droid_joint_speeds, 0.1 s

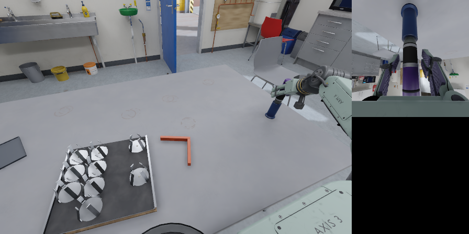R joints 80 104 -99 61 -63 43 168, 826 -527 142, 72 -14 -68, 20 98 2, 54. Torso joints 565. Base. Camera 240 -4 541, 74 -3 -67, -4 -100 0

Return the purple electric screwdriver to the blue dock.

[0.23, 0.15, 0.06, 0.28, 0.04, 0.02, 0.08, 0.49, 0.001, 0.000, 0.000, 0.00]
